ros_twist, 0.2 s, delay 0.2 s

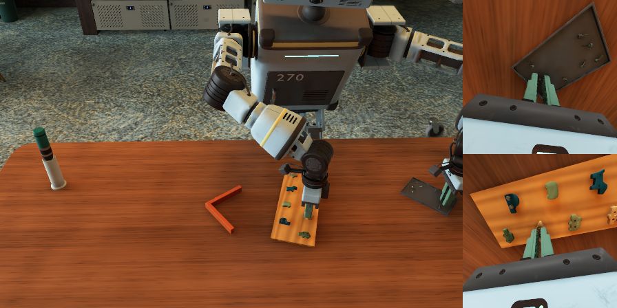R 558 -40 32, 0 0 -100, -97 26 0, 6. L 501 397 15, 0 0 -100, -100 6 0, 12. Base. Camera 1353 -278 893, -78 1 -63, 2 100 0

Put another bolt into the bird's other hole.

right_twist: {linear: {x: -0.003, y: -0.001, z: -0.010}, angular: {x: 0.00, y: 0.00, z: 0.00}}
right_gripper: {position: 0.000}
left_twist: {linear: {x: 0.000, y: 0.000, z: 0.000}, angular: {x: 0.00, y: 0.00, z: 0.00}}
left_gripper: {position: 0.012}
cmd_vel: {linear: {x: 0.000, y: 0.000}, angular: {z: 0.00}}
